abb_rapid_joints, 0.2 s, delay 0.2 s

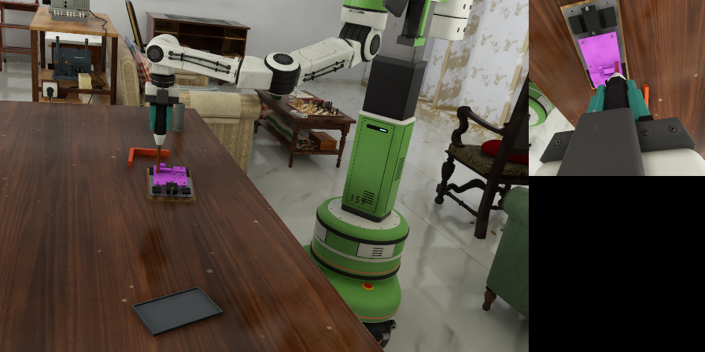R joints 3 74 74 60 -69 -96 -106, 827 -353 179, -1 0 -100, 73 -69 -1, 34. Torso joints 433. Base. Camera 1898 690 629, -79 -49 -36, -56 82 13
MoveAbsJ [3.0,74.4,74.0,59.7,-68.9,-95.8,-105.9], vmax, fine, tool0;
g_MoveTo 34.4;
Set_torso [433.5];
Set_base [0.0,0.0,0.0];

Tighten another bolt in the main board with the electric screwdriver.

MoveAbsJ [2.9,73.9,74.3,59.8,-68.2,-94.9,-106.0], vmax, fine, tool0;
g_MoveTo 0.0;
